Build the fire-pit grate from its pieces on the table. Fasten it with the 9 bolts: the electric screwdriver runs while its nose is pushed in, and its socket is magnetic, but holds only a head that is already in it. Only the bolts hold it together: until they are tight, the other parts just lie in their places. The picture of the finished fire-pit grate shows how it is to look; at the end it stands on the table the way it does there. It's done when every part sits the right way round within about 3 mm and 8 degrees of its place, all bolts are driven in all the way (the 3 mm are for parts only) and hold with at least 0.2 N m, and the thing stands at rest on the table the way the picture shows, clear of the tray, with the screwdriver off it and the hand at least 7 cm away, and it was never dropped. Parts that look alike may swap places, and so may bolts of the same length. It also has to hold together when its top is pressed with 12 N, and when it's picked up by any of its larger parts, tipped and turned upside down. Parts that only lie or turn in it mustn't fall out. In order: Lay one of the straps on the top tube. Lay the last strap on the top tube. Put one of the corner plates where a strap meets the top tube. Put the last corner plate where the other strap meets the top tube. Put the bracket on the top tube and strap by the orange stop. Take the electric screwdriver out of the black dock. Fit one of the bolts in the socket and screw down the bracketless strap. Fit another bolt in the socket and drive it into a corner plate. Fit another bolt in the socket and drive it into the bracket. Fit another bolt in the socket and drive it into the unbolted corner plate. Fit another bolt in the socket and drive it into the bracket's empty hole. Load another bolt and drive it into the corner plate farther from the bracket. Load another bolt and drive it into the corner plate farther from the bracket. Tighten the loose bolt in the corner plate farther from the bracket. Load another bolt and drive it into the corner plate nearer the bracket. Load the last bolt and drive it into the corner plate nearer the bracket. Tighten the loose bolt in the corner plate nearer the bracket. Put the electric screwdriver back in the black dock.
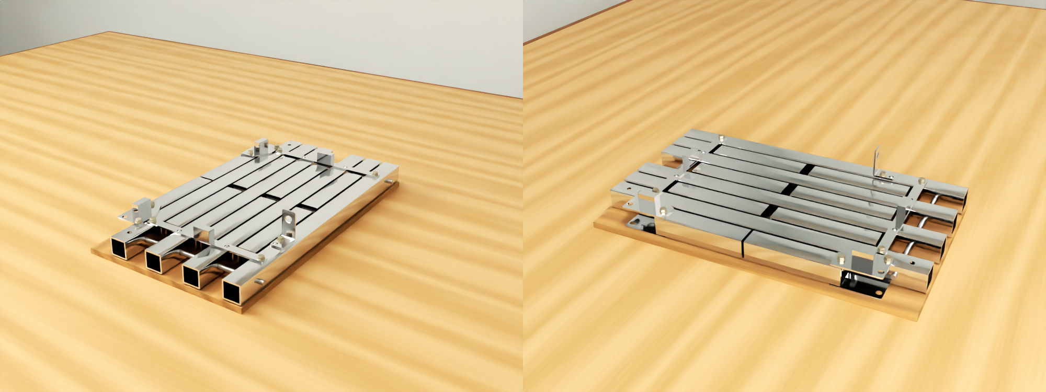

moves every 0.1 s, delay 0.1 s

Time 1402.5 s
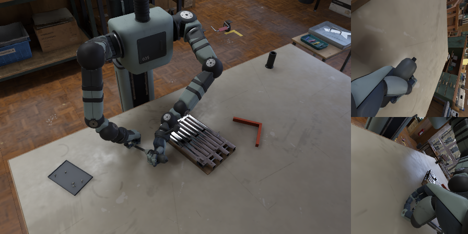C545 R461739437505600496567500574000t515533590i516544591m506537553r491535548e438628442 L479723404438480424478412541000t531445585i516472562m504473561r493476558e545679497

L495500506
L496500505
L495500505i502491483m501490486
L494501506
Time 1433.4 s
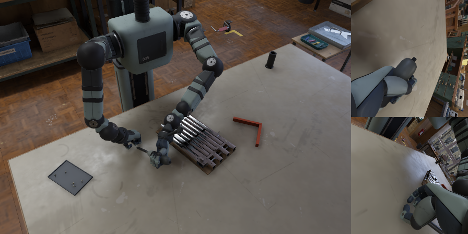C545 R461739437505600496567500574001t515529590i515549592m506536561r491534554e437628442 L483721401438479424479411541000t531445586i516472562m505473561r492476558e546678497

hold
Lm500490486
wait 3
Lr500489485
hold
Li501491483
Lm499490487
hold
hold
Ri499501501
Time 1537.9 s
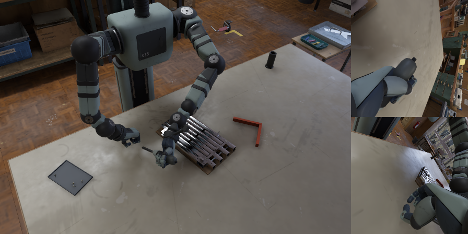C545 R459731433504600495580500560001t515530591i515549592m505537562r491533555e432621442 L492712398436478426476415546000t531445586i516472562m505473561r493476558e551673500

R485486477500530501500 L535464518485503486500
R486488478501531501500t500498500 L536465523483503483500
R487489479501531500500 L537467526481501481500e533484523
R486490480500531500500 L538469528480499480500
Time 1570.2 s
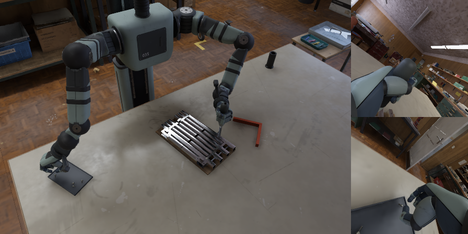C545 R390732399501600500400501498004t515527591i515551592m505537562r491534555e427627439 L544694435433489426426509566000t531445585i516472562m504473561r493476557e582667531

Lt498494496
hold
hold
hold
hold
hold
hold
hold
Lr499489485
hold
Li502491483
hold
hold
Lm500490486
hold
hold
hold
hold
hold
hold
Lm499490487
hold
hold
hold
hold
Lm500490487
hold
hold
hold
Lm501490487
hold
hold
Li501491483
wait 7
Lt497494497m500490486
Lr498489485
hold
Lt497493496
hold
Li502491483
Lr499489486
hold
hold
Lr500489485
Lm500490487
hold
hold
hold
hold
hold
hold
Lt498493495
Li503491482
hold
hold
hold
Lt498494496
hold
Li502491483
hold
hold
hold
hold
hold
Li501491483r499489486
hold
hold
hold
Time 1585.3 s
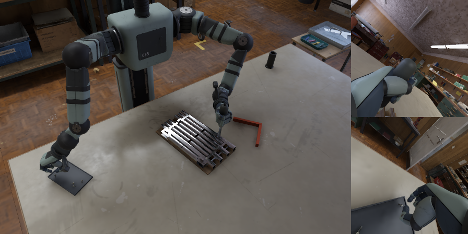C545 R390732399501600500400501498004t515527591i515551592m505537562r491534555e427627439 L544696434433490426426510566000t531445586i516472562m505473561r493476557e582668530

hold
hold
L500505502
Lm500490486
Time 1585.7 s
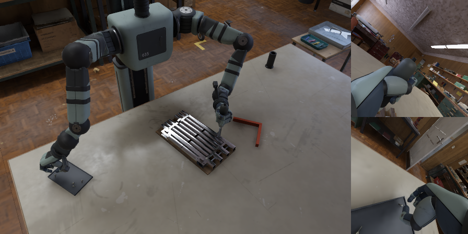C545 R390732399501600500400501498004t515527591i515551592m505537562r491534555e427627439 L544696434433490426425510566000t531445586i516472562m504473562r492477556e582668530

Lr499488487
hold
hold
hold
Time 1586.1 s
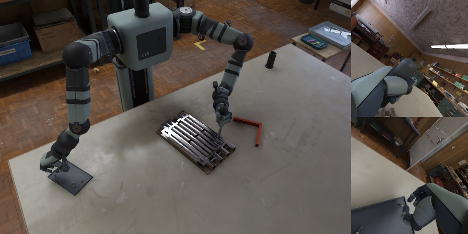C545 R390732399501600500400501498004t515527591i515551592m505537562r491534555e427627439 L544696434433490426426510566000t531445586i516472562m504473561r493477556e582668530

Li502492482r499488488
hold
Le492491484
hold
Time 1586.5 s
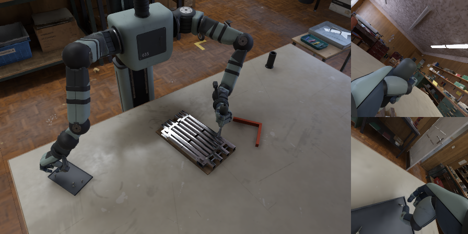C545 R390731399501600500400501498004t515527591i515551592m505537562r491534555e427627439 L544696435433490426426510566000t531445586i516472562m504473561r493477557e581666528

hold
hold
hold
L501504502i501492482r499488488
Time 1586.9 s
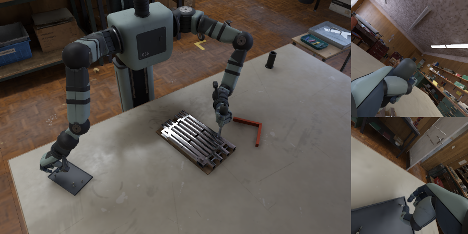C545 R390732399501600500400501498004t515527591i515551592m505537562r491534555e427627439 L544696434433490426426510566000t531445586i516472562m504473561r493477557e580664526

L501502501
L501500501m501490485
L501500502
L501500502
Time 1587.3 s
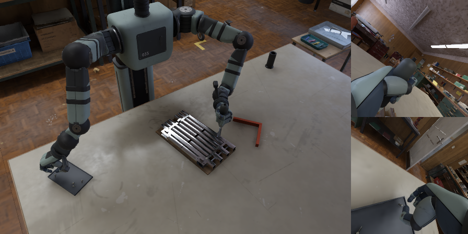C545 R390732399501600500400501498004t515527591i515551592m505537562r491534555e427627439 L544696434433490426426509566000t531445586i516472562m505473561r493476557e580664526

L500499502t497493495
L500499501r499488489
L500498501
L499497501
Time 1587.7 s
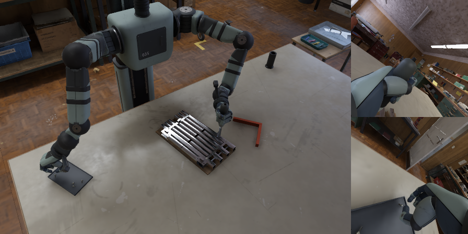C545 R390732399501600500400501498004t515527591i515551592m505537562r491534555e427627439 L544695434433490426426509566000t531445585i516472562m505473561r493476557e580663527

L500495501t497494496m500490486
L499493501
L499491502r499489487
L499492502t497494497
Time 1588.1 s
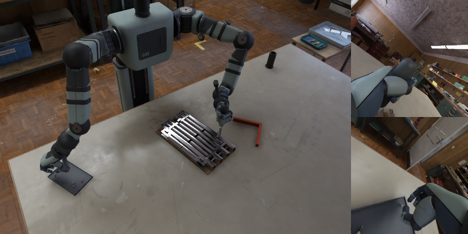C545 R390731399501600500400501498004t515527591i515551592m505537562r491534555e427627439 L544693434433489426425509566000t530445585i516472562m505473561r493475558e581662527

hold
hold
L500499501m500490486
Lr499489486
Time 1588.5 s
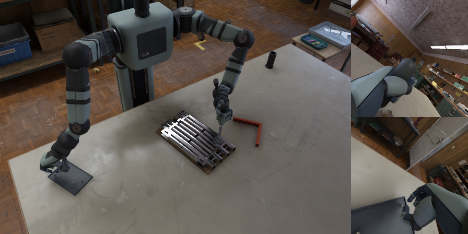C545 R390732399501600500400501498004t515527591i515551592m505537562r491534555e427627439 L544693434433489426426509566000t530445586i516472562m505473561r493475558e581662527

hold
hold
Li502492482
Lt498494496
hold
Lr499489486
hold
hold
hold
Lm499490486
hold
Lr499489485
Lt498494497
hold
Lm500490486
hold
Lm501490486
hold
hold
hold
hold
hold
Lt498494496
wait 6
Lr500489485
hold
hold
Lt497494496
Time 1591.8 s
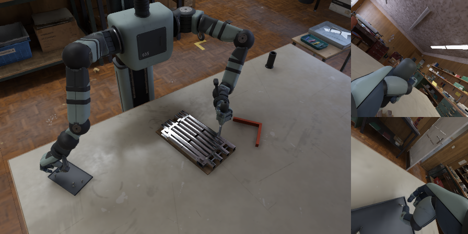C545 R390732399501600500400501498004t515527591i515551592m505537562r491534555e427627439 L544693434433489426426509566000t531445586i516472562m504473561r493476557e581662527

Lm500490486
hold
hold
hold
hold
Lr499489485
hold
hold
hold
hold
hold
hold
hold
hold
hold
Lr499489486
hold
hold
Lm499490486
hold
hold
Lm500490486
hold
hold
hold
hold
hold
hold
hold
Lm501490486
hold
hold
hold
hold
hold
Lm500490486
hold
hold
hold
hold
hold
hold
Lt498494496
hold
hold
hold
hold
hold
hold
hold
hold
hold
hold
Li501491482
Lt497493497
hold
hold
Lm499490486
hold
hold
hold
Lm500490486
hold
hold
hold
Lt498493495i502492482m501490486
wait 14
Lm500490487
hold
hold
hold
hold
hold
hold
hold
hold
hold
hold
hold
Lt497494496
hold
hold
hold
hold
Lm499490486
hold
hold
hold
hold
Lm500490487
hold
hold
Lm501490486
hold
hold
hold
hold
hold
hold
hold
Lt498494497r500489486
hold
hold
hold
hold
hold
Lm500490487r499489486
hold
hold
hold
hold
hold
hold
hold
hold
Lt497493496
Lm499490486
hold
hold
Lr499489486
hold
hold
Lt498493495m500490487
hold
hold
Lm501490486
hold
hold
hold
hold
hold
hold
Lt497494496
hold
hold
hold
hold
hold
Lt497494497
hold
Lm500490487
hold
hold
hold
hold
Lt498494496
hold
hold
R500501501
R499507500499501501500
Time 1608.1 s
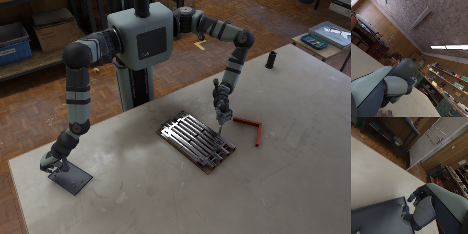C545 R390732399501600500400501498004t515527591i515551592m505537562r491534555e427627439 L544693434433489426426509566000t531445585i516472562m505473561r493476557e581662527

R499512500
R500514500500502501500
R501511501500501500500
R500508501 Lm499490486
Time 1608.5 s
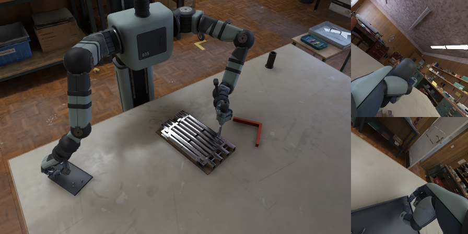C545 R390737399499600500400499500004t515527591i515551592m505537562r491534555e428632437 L544693434433489426426509566000t531445585i516472562m505473561r493476557e581662527

R500505502
hold
hold
Rt500502500i500499500
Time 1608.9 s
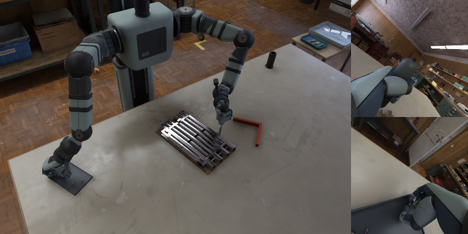C545 R390738399499600500400499500004t515527591i515551592m505537562r491534555e428633436 L544693435433489426426509566000t531445585i516472562m504473561r493476557e581662527

Rt500506500i500495500 Lm500490486
hold
hold
R500500501t500503500i501495500 Lm501490486
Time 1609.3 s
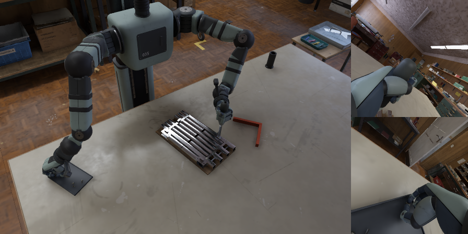C545 R390739399499600500400499500000t515532591i515547591m505537562r491534555e428633436 L544693435433489426426509566000t531445585i516472562m504473561r493476557e581662527

Rt500503500
Ri501496500
Rt500500499i500500499
Rt500502498i500498498m500500499r500500499
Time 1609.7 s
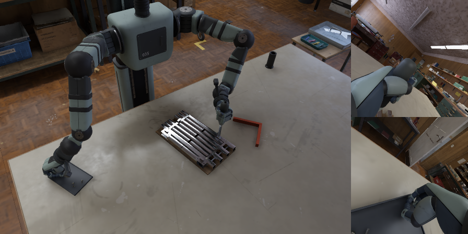C545 R390738399500600500400500500000t515534591i516544592m505537562r491534555e428633436 L544693435433489426426509566000t531445585i516472562m505473561r493476557e581662527

Rt500503498i500497498m500500497r500500497
hold
R500498501m500500497
R500497501t501503498i501496498m500500497r500500498
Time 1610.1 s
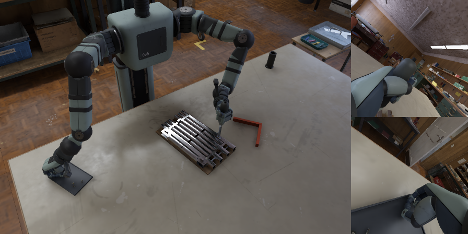C545 R390739399500600500400500500000t515534590i516545591m506537559r491534553e428633436 L544693434433489426426509566000t531445585i516472562m505473561r493476557e581662527

R501495501r500500498
R501493501t501504498m500500497r500500498
R500492501r500500498 Li502491482
R499491501m500500498r500501498
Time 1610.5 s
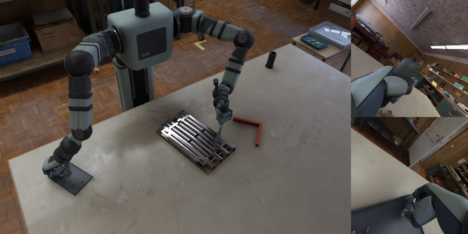C545 R390737399500600500400500500000t515533590i516544591m506537556r491534550e428632437 L544693434433489426426509566000t531445585i516472562m505473561r493476557e581662527

Rt500504498m500500498
R500497501 Lm500490487
Rr500501499
Rm500501499
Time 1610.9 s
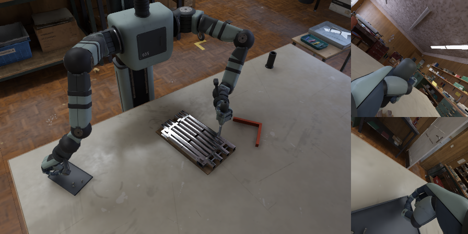C545 R390735399500600500400500500000t515533590i516544591m506537554r491535549e428631437 L544693434433489426426509566000t531445585i516472562m505473561r493476557e581662527

Rr500501499
hold
hold
hold
hold
hold
hold
hold
Lm499490486
hold
hold
hold
hold
Lm500490486
Lt497493496
hold
hold
Lm501490486
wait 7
R503493501500497500500 L497494500501500501500i501491482
R508486499500491500500 L492487496503501502500
R515481497500484500500 L481486489505501506500
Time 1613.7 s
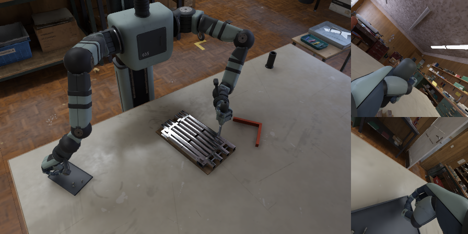C545 R391734398500600500400500497000t515533590i516544591m506538553r491536548e429628438 L543692434433489426426508566000t531445585i516472562m505473561r493476557e581660527

R522481495500478500500 L468494481508501510500
R525482494500474500500 L460503475511502514500
R525485495500471500500 L458507472514503517500m500490487
R524487497501470500500t501503499 L458511473516503520500
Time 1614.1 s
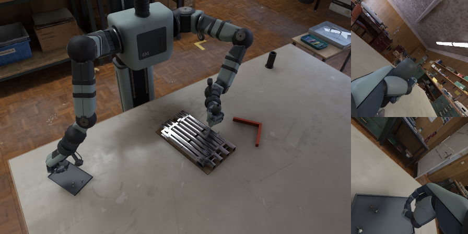C545 R401726396500600500409500459000t515533590i516544591m506538553r491536548e433619443 L528691423433486427429483568000t530445585i516472562m505473561r493476557e575657518

R524490500501470500500 L459514475517503521500i502491482
R524492502500471500500 L460519477518503522500
R524494503500471500500 L462522477518503522500
R523495504500470500500 L463526477518503522500
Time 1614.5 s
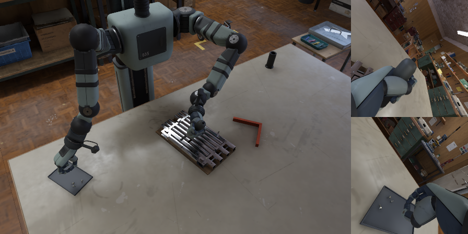C545 R411723396499600501434500425000t515533590i516544591m506538553r491536548e434613447 L511699412435482427444446563000t531445585i516472562m505473561r493476557e566660509

R522496505500470500500t500504498 L465529477518503522500
R521497506500470500500 L466530479517503520500
R520497507500470500500 L467529482515503518500t498494496
R520498508500470500500 L469525486512502515500
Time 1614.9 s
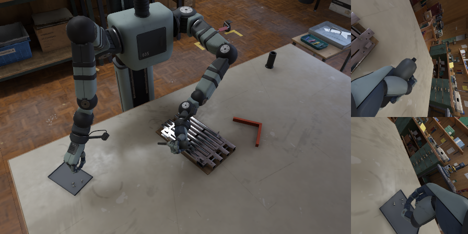C545 R419722397498600500467500406000t515533590i516544591m506538553r491536548e430609450 L498709404437480425464422551000t531445585i516472562m505473561r493476557e555670502

R520499509500471501500 L472522489509501511500
R519500510500471501500 L475518496507501507500
R519500510500470500500 L479513503504501505500
R519500510500470500500 L484508508502501502500
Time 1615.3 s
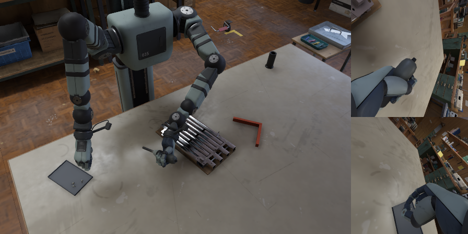C545 R427722400497600500509500400000t515533590i516544591m506538553r491536548e423608451 L486719400438479424478412542000t531445585i516472562m505473561r493476557e546677498

R517500511500470500500 L488505510m499490486
R517500512500470500500e481506499 L492503508501500500500
R517501513500470501500
R517502513499469501500
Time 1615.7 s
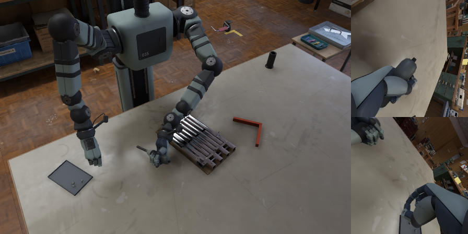C545 R434722404498600499550500413000t515534590i516544591m506538553r491536548e416610451 L482721402438479424479411541000t531445585i516472562m504473561r493476557e545678498

R516502512499469500500
R515503513500470500500 Lm500490486
R515503514500471500500
R516503515499470500500
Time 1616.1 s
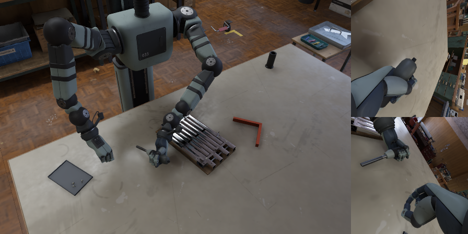C545 R441724409498600497582500443000t515534590i516544591m506538553r491536548e414613448 L482721402438479424479411541000t531445585i516472562m504473561r493476557e545678498

R515503516499470500500
R515504517500470500500 Lm501490486
R514505517500470500500
R513506518499471500500
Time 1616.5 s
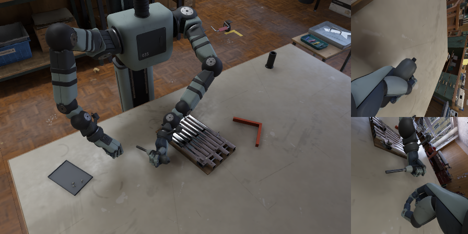C545 R448725415500600495599500483000t515534590i516544591m506538553r491536548e417616445 L482721402438479424479411541000t531445585i516472562m505473561r493476557e545678498

R513506519499471500500
R513506521500470500500 Lr499489485
R513507522500470500500
R513508523499472500500
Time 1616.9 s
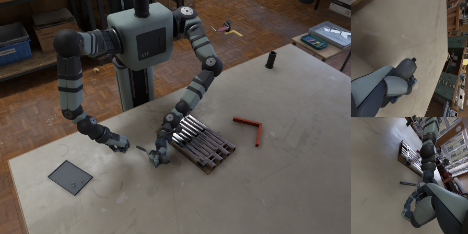C545 R453728423502600495596500526000t515534590i516544591m506538553r491536548e425620443 L482721402438479424479411541000t531445585i516472562m505473561r493476557e545678498

R512508522499474500500
R513507522500476500500
R512508521500479500500
R511509519500483500500i501496497 Lm500490487
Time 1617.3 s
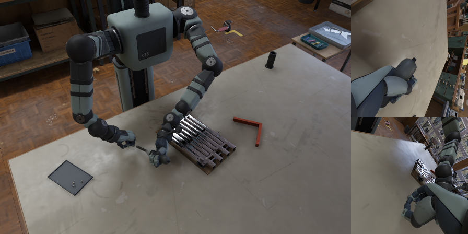C545 R458732432504600495580500560000t515534590i516544591m506538553r491536548e435623441 L482721402438479424479411541000t531445585i516472562m505473561r493476557e545678498

R508511516500486500500
R505512511500489500500
R502512506500494500500i500496498
R501508502
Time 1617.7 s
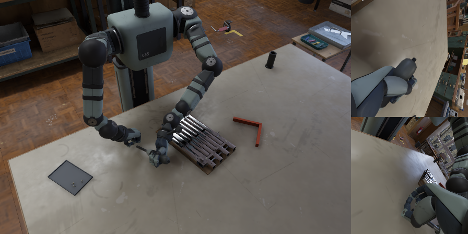C545 R461737437505600496568500574000t515534590i517544591m506538553r491536548e441627440 L482721402438479424479411541000t531445585i516472562m505473561r493476557e545678498

R500503501
R500500502499500500500
R500499502 Li502491483
hold
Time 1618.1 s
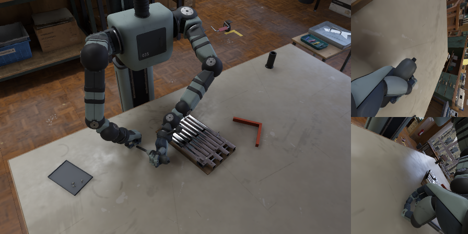C545 R461739437505600496567500574000t515533590i516544591m506538553r491536548e441628440 L482721402438479424479411541000t531445585i516472562m505473561r493476557e545678498

hold
Lm499490486
Lt497493496
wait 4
Lm500490487
hold
hold
hold
R500500501 Lm501490486
Lt498493496
hold
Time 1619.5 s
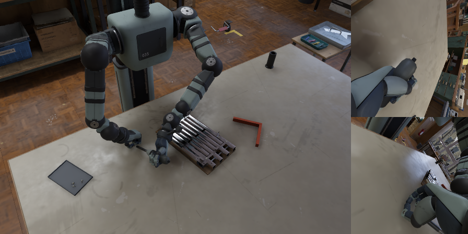C545 R461739437505600495567500574000t515534590i516544591m506538553r491536548e441628440 L482721402438479424479411541000t531445586i516472562m505473561r493476557e545678498

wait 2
R500500502
hold
Rt501503499
hold
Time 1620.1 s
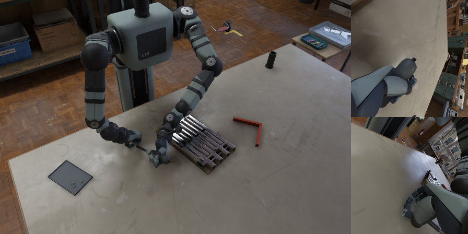C545 R461739437505600495567500574000t515533590i516544591m506538553r491536548e441628440 L482721402438479424479411541000t531445586i516472562m505473561r493476557e545678498

Lr500489486
Rt501504498 Lm500490487
hold
hold
hold
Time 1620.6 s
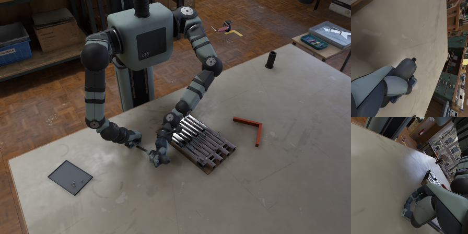C545 R461739437505600495567500574000t515533590i516544591m506538553r491536548e441628440 L482721402438479424479411541000t531445586i516472562m504473561r493476557e545678498

hold
hold
Li502491482m499490486
Lt497494496r499489485
hold
hold
hold
hold
hold
Lm500490487
hold
hold
hold
hold
Lm501490487r499489486
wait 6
Lt498494497
Lm500490486
hold
hold
Lr498489485
hold
hold
hold
Lm499490486
Lr499489486
Lt497493496
hold
Lr500489486
hold
Lm500490487
Lt498493495
hold
Lm501490487
hold
hold
hold
hold
Lt497494496
hold
hold
Lm500490486
hold
hold
hold
Lt497494497
Li501491482
hold
Lm499490487
Lr499489485
hold
Lt498494497
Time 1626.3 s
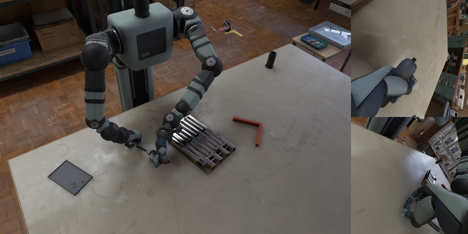C545 R461739437505600495567500574000t515533590i516544591m506538553r491536548e441628440 L482721402438479424479411541000t530445586i516472562m504473561r493476557e545678498

Lm500490486
hold
Li502491482r499488487
hold
hold
Lr498488488
Lt497494496m501490486
hold
Lt497494495
Lr499488488
Lt498494496
hold
hold
Lm500490486
Lr499488488
hold
hold
Li503491482
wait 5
Li502491482
Lr499488489
hold
hold
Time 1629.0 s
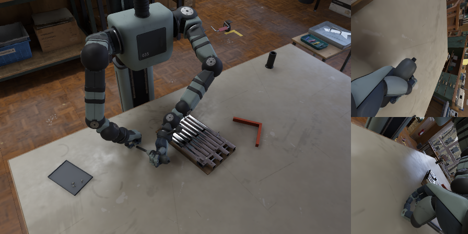C545 R461739437505600495567500574000t515533590i516544591m506538553r491536548e441628440 L482721402438479424479411541000t531445585i516472562m505473561r493476557e545678498

hold
L499500502t498494496
L496503504
L493504506r499488488
L493503507
R500499501 L494501506t498493497m500490485
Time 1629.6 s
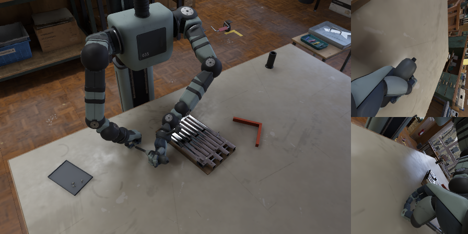C545 R461739437505600495567500574000t515533590i516544591m506538553r491536548e441628440 L480723404438479424479411541000t531445585i516472562m505473561r493476557e544679498

L495501506
L496501506
Rt500504498 L495501506
L494501506i501491482
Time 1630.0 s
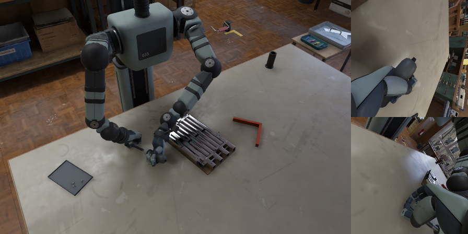C545 R461739437505600496567500574000t516533590i516544591m506538553r491536548e441628440 L478723405438479424479411541000t531445586i516472562m505473561r493476557e544680498

L493501507
L493500508
R501499500 L493500507t497493495r499488487
L494500507
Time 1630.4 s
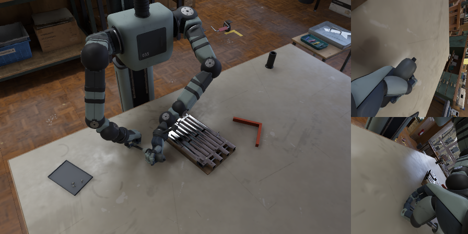C545 R461739438504600496567500574000t516533590i516544591m506538553r491536548e441628440 L477723406438480424479411541000t531445586i516472562m505473561r493476557e544679498

R502500500 L494499506
Rt498503499
Rm500499501 L495501504
L495503504
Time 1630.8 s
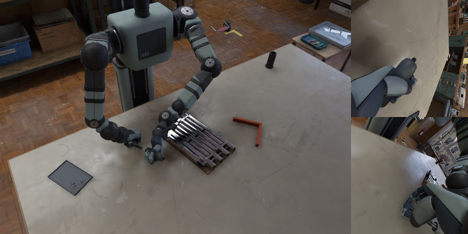C545 R461739438504600496567500574000t517533590i516544591m506538553r491536548e441628440 L477723407438480425479411541000t531445585i516472562m505473561r493476557e544679498

L495504505
Rr500500501
Lm499490485
L496502504i502492482
L499501501
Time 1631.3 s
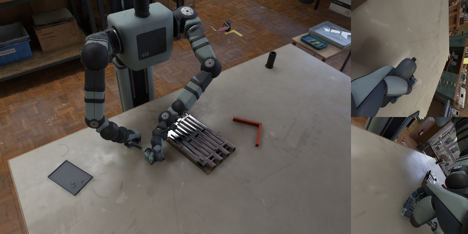C545 R461739438504600496567500574000t517533590i516544591m506537554r491536549e441628440 L477723407438480424479411541000t531445585i516472562m504473561r493476557e544680498

Rt499502499i500498499 L502500499
Rt500501500i500499500 L504499497t497494496
Rt500499500i500501500 L506498495
L510495492
